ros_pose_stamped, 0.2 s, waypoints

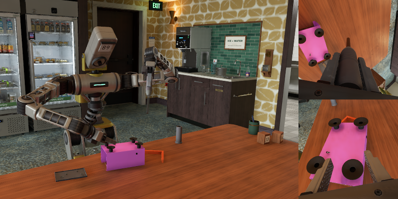R 442 -80 922, -12 85 -52, 99 16 3, 59. L 457 140 1190, 45 -34 -83, 71 -43 56, 32. Base. Camera 1692 -629 1411, -83 52 -20, 53 85 2
right_pose: {position: {x: 0.4418, y: -0.0801, z: 0.9222}, orientation: {x: -0.559, y: -0.669, z: -0.328, w: 0.365}}
right_gripper: {position: 0.0589}
left_pose: {position: {x: 0.4565, y: 0.1396, z: 1.1895}, orientation: {x: 0.837, y: 0.462, z: 0.121, w: 0.268}}
left_gripper: {position: 0.0318}
base: {forward: 0.0000, left: 0.0000, turn_left: 0.000}

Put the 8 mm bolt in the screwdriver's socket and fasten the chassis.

right_pose: {position: {x: 0.4367, y: -0.0760, z: 0.9309}, orientation: {x: -0.506, y: -0.723, z: -0.315, w: 0.350}}
right_gripper: {position: 0.0534}
left_pose: {position: {x: 0.4564, y: 0.1397, z: 1.1903}, orientation: {x: 0.837, y: 0.462, z: 0.122, w: 0.269}}
left_gripper: {position: 0.0221}
